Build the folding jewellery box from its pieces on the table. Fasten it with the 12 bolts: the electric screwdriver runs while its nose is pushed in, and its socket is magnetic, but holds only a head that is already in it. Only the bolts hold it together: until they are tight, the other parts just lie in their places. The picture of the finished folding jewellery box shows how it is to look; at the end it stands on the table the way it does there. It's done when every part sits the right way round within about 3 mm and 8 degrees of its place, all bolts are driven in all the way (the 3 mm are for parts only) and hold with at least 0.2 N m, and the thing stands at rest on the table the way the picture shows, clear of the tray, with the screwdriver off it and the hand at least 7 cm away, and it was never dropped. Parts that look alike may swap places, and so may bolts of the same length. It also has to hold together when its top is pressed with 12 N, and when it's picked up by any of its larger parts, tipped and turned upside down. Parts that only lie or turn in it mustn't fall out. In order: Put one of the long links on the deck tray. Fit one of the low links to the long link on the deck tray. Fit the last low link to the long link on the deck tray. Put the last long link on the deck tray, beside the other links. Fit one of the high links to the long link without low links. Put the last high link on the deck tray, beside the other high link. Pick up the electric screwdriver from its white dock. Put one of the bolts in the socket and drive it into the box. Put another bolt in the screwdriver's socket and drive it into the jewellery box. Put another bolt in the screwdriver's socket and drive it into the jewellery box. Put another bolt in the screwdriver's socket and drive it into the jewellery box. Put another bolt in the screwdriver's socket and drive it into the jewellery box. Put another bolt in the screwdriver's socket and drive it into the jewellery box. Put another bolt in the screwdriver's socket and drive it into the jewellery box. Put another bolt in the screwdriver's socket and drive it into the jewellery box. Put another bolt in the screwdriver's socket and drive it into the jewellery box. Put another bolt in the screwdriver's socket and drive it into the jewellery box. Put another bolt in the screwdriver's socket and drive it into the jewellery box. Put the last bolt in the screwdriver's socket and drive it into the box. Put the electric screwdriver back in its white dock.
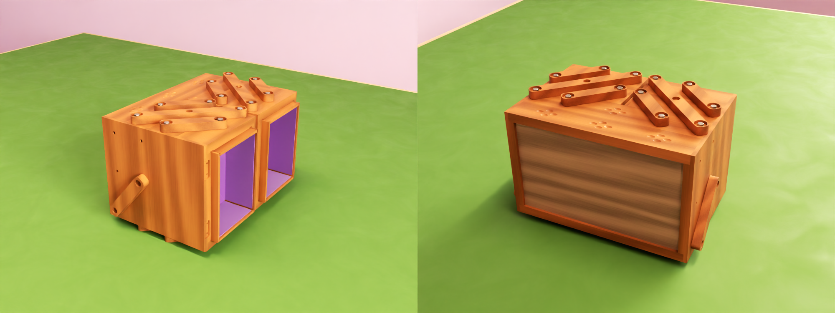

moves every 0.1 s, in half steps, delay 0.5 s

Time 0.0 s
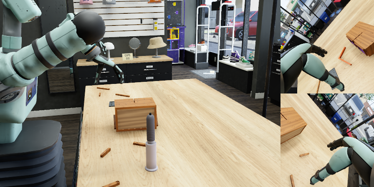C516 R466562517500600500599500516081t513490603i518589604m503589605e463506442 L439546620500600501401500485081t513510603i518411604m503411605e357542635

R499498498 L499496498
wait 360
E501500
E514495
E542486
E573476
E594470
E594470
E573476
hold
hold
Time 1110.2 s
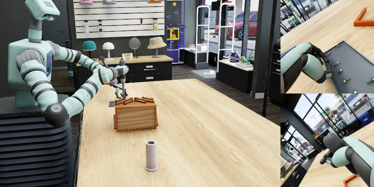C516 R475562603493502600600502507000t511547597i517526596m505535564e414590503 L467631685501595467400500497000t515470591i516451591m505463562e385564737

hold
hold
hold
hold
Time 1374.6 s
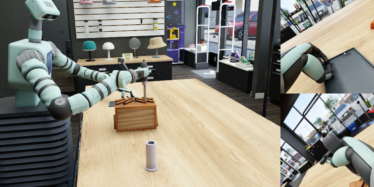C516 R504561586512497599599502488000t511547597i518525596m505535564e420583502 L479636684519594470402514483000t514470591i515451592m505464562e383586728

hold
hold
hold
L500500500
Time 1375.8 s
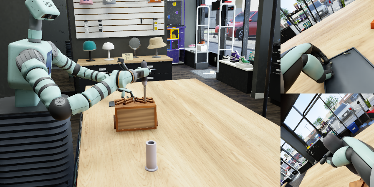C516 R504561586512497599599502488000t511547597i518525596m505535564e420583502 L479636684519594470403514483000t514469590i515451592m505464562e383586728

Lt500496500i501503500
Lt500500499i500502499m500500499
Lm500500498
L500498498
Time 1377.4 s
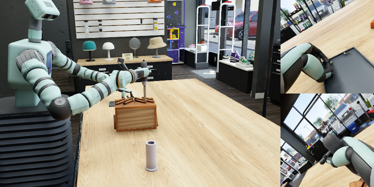C516 R504561586512497599599502488000t511547597i518525596m505535564e420583502 L479636684519594470402514483000t515467590i516456591m505464558e383586728

hold
hold
hold
hold
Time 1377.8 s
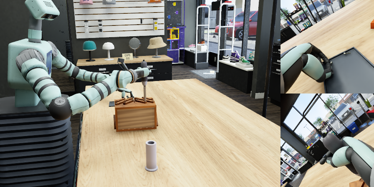C516 R504561586512497599599502488000t511547597i518525596m505535564e420583502 L479636684518594470402514483000t515467590i516456591m505464558e381591725

hold
hold
hold
hold
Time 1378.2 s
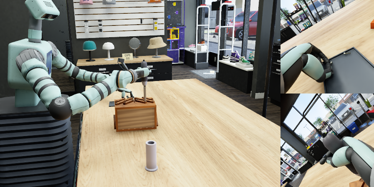C516 R504561586512497599599502488000t511547597i518525596m505535564e420583502 L479636684519594470402514483000t515467590i516456591m505464558e381591725

hold
hold
hold
hold
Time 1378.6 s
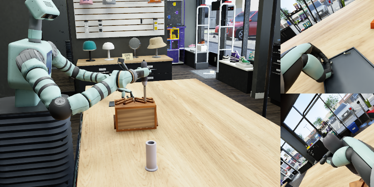C516 R504561586512497599599502488000t511547597i518525596m505535564e420583502 L479636684519594470402514483000t515467590i516456591m505464558e381591725

hold
hold
hold
hold
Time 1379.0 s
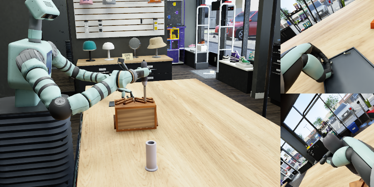C516 R504561586512497599599502488000t511547597i518525596m505535564e420583502 L479636684519594470402514483000t515467590i516456591m505464558e381591725

hold
R498496500 L500492500
R498482500 L500480500
R496464503504500501500 L499462496498500498500
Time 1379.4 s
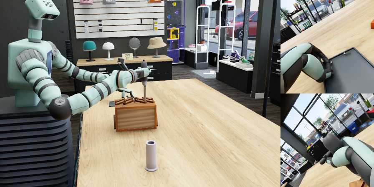C516 R504561586512497599599502488000t511547597i518525596m505535564e420583502 L479636684519594470402514483000t515467590i516456591m505464558e381591725

R491440509506498501500 L496444488494500499500
R485426520506496499500 L489432483488498498500
R482420529506496501500 L487430478479498497500
R475420538509496503500 L486434476471500496500
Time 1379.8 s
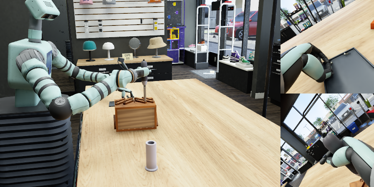C516 R505560586512497599599502488000t511547597i518525596m505535564e420583502 L479634684519594470402514483000t515467590i516456591m505464558e381590726

R471428551513494504500 L486444476469500495500
R465446562517492504500 L486452476469498495500
R458466571519490503500 L486456476467498495500
R455482576521490505500 L486460474467498495500
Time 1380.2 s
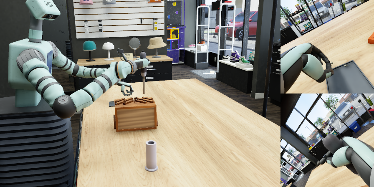C516 R502546590510492599599504490000t511547597i518525596m505535564e425581505 L478621680521590462403514480000t515467590i516456591m505464558e381586729

R453490580521490505500 L488462473467498495500
R453496580521490505500 L488466473469500495500
R453498580523490505500 L488470473469500495500
R453502578523488505500 L488472473467498495500
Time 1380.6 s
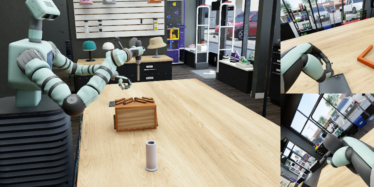C516 R496534601506482598600507496000t511547597i518525596m505535564e430583512 L476611675524579444404512477000t515467590i516456591m505464558e378585730

R451504576523484503500 L490474471467498493500
R455502565522482499500 L490476471469498493500
R465500548518480495500 L488478472469498495500
R474500530511482494500 L487480470469498495500
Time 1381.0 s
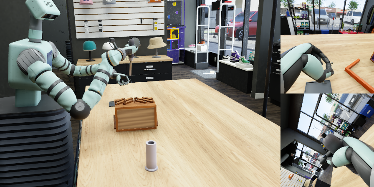C516 R485532620499464593599512506000t511547597i518524596m505535564e430597536 L474602668527560425404509472000t515467590i516456591m505464558e374589729

R482500517507486495500 L489482469469498495500
R489498508504492497500 L489486469469500495500
R494496501 L487490470471500494500
L488492473477498495500
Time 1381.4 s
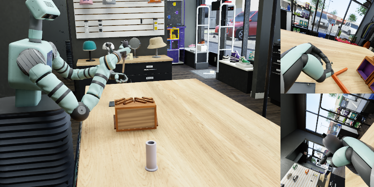C516 R476533635486450585597509521000t511547597i518524596m505535564e426603548 L471596662531539413405506469000t515467590i516456591m505464558e370595725

L489494479484498498500
L492496485490500498500
hold
hold
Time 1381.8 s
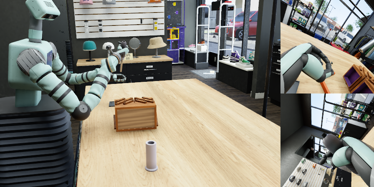C516 R473533637480447582596506528000t511547597i518524596m505535564e428601547 L469593655533516407406502467000t515467590i516456591m505464558e367602719

hold
hold
hold
hold
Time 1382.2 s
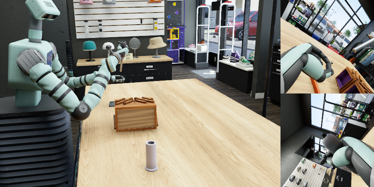C516 R473533637480447582596506528000t511547597i518524596m505535564e428601547 L468593652534508406406501466000t515467590i516456591m505464558e366605715

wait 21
Lt501499500
hold
hold
hold
hold
hold
hold
